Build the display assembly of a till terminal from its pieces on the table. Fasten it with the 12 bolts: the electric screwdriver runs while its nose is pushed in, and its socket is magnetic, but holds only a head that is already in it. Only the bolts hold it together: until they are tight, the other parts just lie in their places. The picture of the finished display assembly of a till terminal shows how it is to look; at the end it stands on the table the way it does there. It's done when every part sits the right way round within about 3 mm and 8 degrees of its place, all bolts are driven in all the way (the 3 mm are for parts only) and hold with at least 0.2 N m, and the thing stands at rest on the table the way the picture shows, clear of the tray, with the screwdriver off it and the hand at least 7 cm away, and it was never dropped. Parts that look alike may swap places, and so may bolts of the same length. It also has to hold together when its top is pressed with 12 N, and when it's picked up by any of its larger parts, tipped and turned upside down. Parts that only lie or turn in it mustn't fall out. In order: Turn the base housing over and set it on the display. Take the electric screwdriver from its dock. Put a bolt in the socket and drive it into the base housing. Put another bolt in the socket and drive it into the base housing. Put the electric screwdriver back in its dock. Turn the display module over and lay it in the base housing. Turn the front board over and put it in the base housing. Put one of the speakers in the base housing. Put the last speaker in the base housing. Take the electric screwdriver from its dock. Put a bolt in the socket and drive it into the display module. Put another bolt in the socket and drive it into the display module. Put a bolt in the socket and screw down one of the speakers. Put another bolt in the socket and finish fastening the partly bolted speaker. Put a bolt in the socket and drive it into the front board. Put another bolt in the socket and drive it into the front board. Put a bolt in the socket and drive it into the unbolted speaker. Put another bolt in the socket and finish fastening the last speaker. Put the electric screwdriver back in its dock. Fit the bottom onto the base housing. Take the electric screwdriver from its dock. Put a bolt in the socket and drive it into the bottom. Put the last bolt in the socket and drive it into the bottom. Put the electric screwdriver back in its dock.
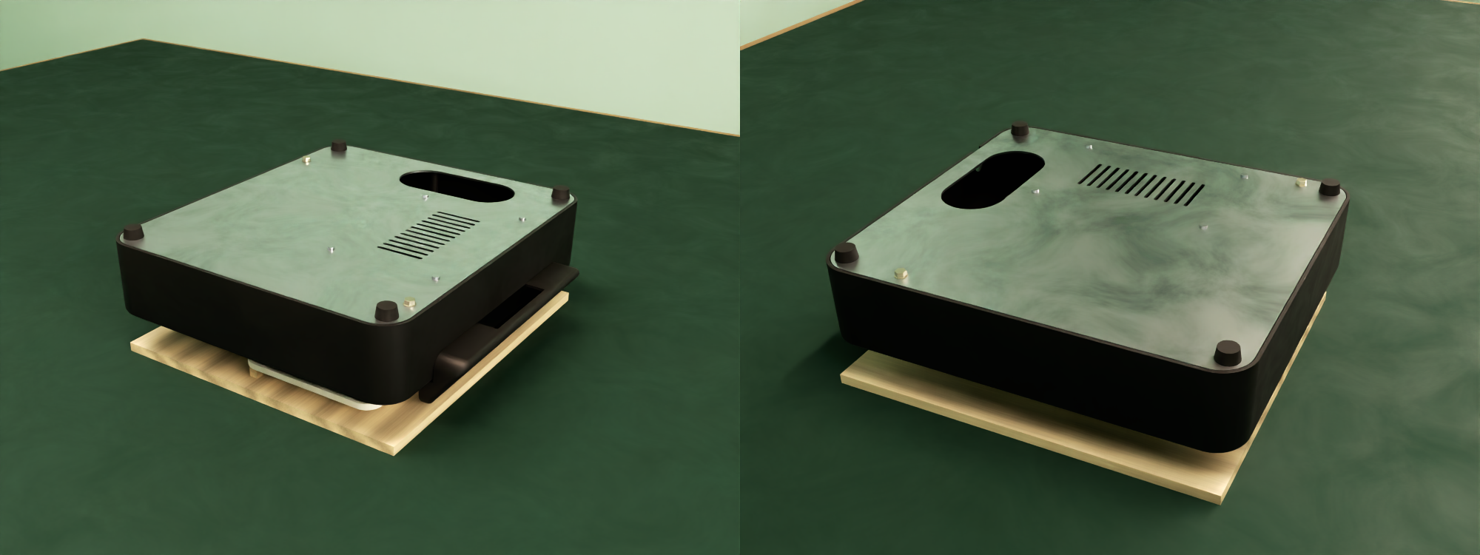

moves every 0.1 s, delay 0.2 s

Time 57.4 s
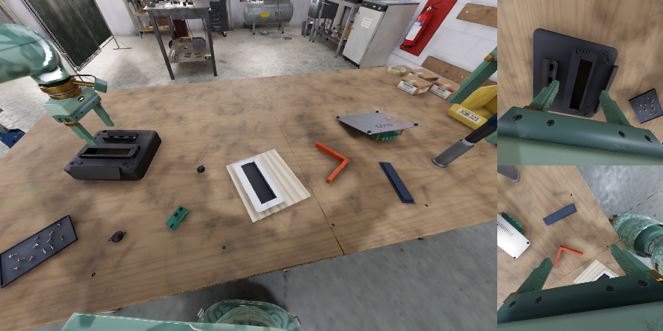C551 R601546313499600500475500403110e627504246 L389585350500600500497500400077e378527278 E504551

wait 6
E501500
E515494
E542484
E577471
E608460
E627453
E630452
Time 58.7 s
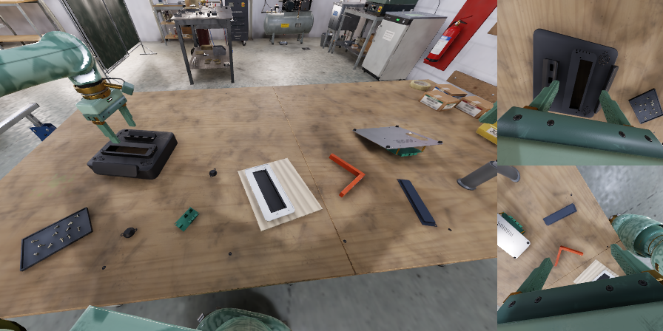C548 R611547297499600500462500408110e628505227 L406586364500600500483500401077e386529294 E512548

E617457
E590467
E554480
hold
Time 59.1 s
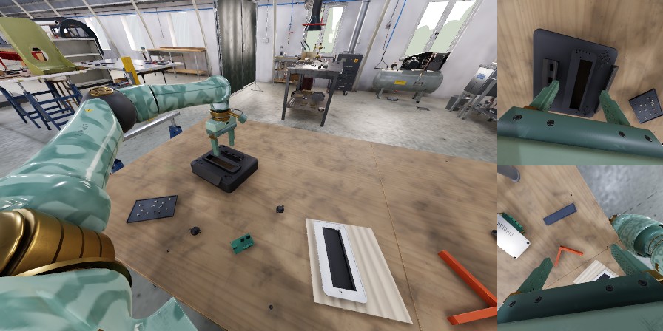C536 R630551230500600501420500440110e609509161 L487590391500600500436500423077e434533341 E542537

hold
hold
hold
hold
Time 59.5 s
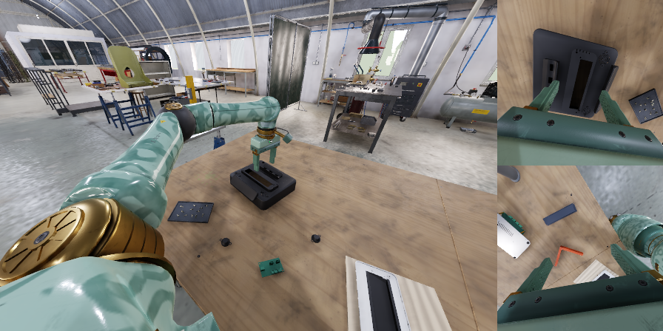C532 R628553205500600501411500455110e595510142 L517592390500600500423500437077e456534351 E553533

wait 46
L499501500
L499505501
L499512503
L499521505499500500500
L498527506
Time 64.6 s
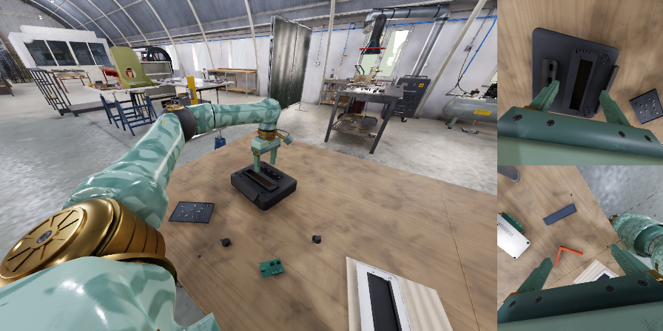C532 R628553205500600501410500456110e594510142 L518594391500600500422500437077e457535351 E553533

L498531504499500500500
L498530502
L498524499
L498517499
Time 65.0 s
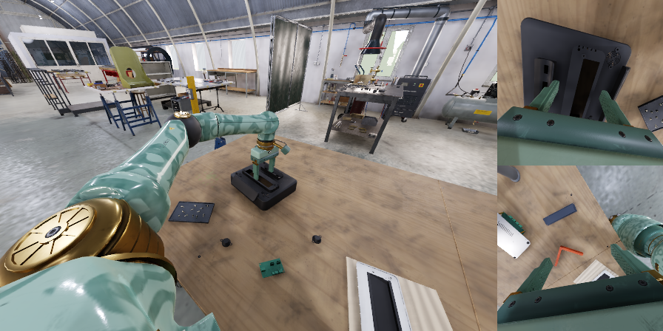C532 R628553205500600501410500456110e594510142 L517606393500600498423499437077e459539352 E553533

L499510499
L499504500
hold
L500500499
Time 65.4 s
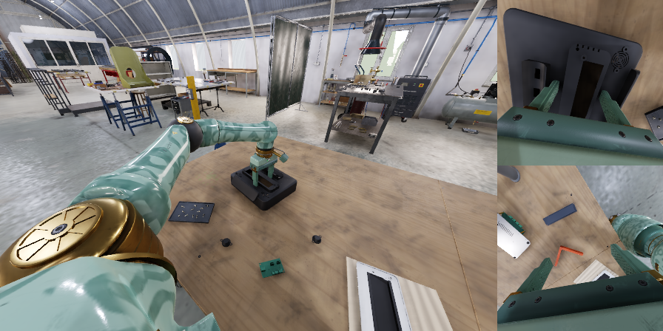C532 R628553205500600501410500456110e594510142 L517612392500600499422499437077e459543352 E553533

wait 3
L499499500
hold
L499499500500500500460
L500500500500500500460
L500500500500500500460
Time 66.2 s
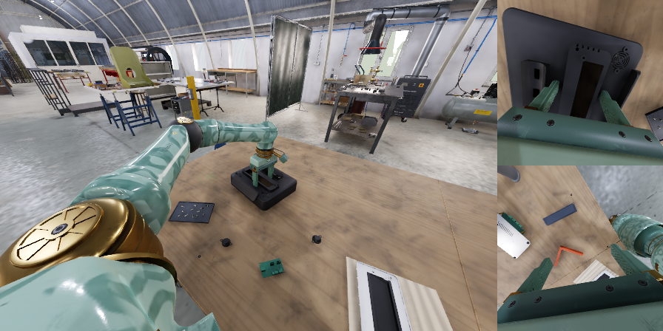C532 R628553205500600501410500456110e594510142 L517613392500600499422499437077e459543352 E553533

L500500499500500500490
L500500499500500500490
L500500499500500500490
hold
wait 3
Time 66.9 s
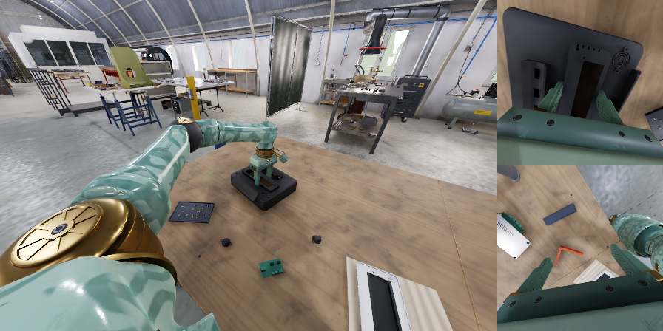C532 R628553205500600501410500456110e594510142 L517613392500600499422499437060e459543352 E553533

hold
hold
hold
hold
L499500500
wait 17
R499500500500500500476 L500499500
R498500503502500501500 L500497500
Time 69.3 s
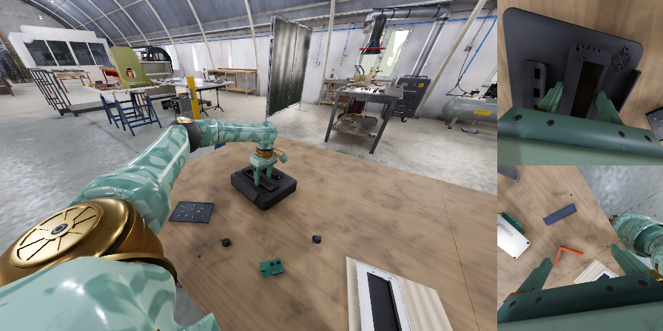C532 R628553205500600501410500456110e594510142 L517613392500600499422499437060e459543352 E553533

R496500507504500503467e503506500 L500492499
R492501512507499505500 L500481499
R488503517510498507476e507515499 L501471498
R485503522513498509500e509520499 L504463495499500498500
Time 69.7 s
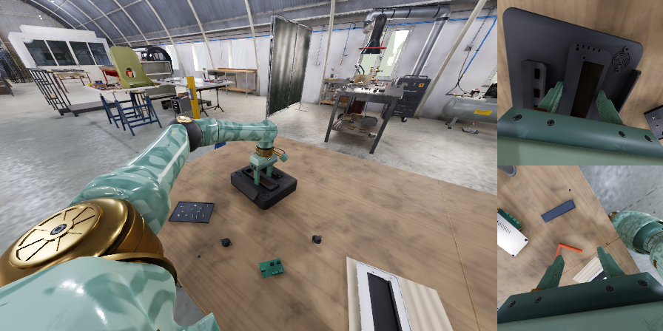C532 R627553207497600504411499455063e595511142 L517611392500600498423499437060e459542352 E553533

R483504526515498511484 L508461489496501497500
R482503527516498511500 L514467477492501494500
R482502527516498511500 L520474466489500492500
R481502527517498511500 L522480458487500490500e495493499
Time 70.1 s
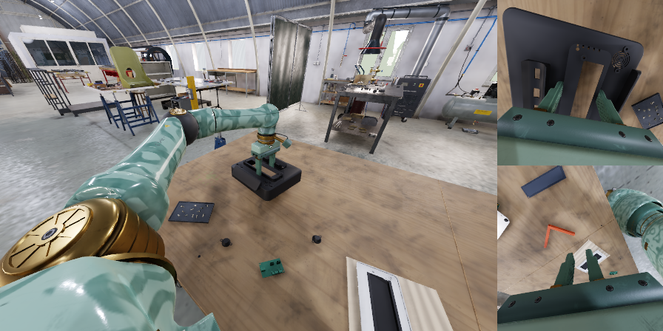C532 R621554217483596523412496452023e598518142 L519596389503600495422499437060e457537351 E553533

R481502527517498511500 L525482454486501489500
R482502527517499511500 L525483453485501488500
R483502529517499511500e506520501 L526484453484501488500
R484501529517499510500e507525503 L526483452484500488500e498502500
